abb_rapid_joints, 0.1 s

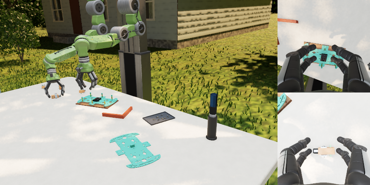R joints 1 -7 59 26 51 -82 40, 554 -93 31, 18 43 -88, 91 -41 -2, 71, tips 18 -43 147, 18 44 147, -18 44 147, -18 -44 147. L joints 7 -23 94 21 37 -113 150, 491 249 141, 0 0 -100, 50 -87 0, 41, tips 18 29 147, 18 -29 146, -18 -28 146, -18 29 146. Torso joints 766. Base. Camera 1157 1428 550, -64 -70 -33, -72 69 -5
T_ROB_R: MoveAbsJ [0.5,-6.9,59.5,25.7,51.1,-82.2,39.8], vmax, fine, tool0;
T_ROB_R: g_MoveTo 71.3;
T_ROB_R: Set_thumb [18.4,-43.0,146.7];
T_ROB_R: Set_index [18.4,44.3,146.9];
T_ROB_R: Set_middle [-18.4,44.4,147.0];
T_ROB_R: Set_ring [-18.4,-44.4,147.0];
T_ROB_L: MoveAbsJ [7.2,-22.7,93.9,21.3,37.0,-112.9,149.8], vmax, fine, tool0;
T_ROB_L: g_MoveTo 41.2;
T_ROB_L: Set_thumb [18.4,28.7,146.6];
T_ROB_L: Set_index [18.4,-28.5,146.2];
T_ROB_L: Set_middle [-18.4,-28.5,146.2];
T_ROB_L: Set_ring [-18.4,28.8,146.3];
Set_torso [765.7];
Set_base [0.0,0.0,0.0];

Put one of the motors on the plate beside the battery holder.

T_ROB_R: g_MoveTo 62.6;
T_ROB_R: Set_thumb [18.4,-38.0,146.7];
T_ROB_R: Set_index [18.4,39.3,146.9];
T_ROB_R: Set_middle [-18.4,40.4,147.0];
T_ROB_R: Set_ring [-18.4,-40.4,147.0];
T_ROB_L: g_MoveTo 41.7;
T_ROB_L: Set_thumb [18.4,28.9,146.7];
T_ROB_L: Set_index [18.4,-28.9,146.3];
T_ROB_L: Set_middle [-18.4,-28.8,146.3];
T_ROB_L: Set_ring [-18.4,29.2,146.4];
Set_base [0.0,0.2,0.0];
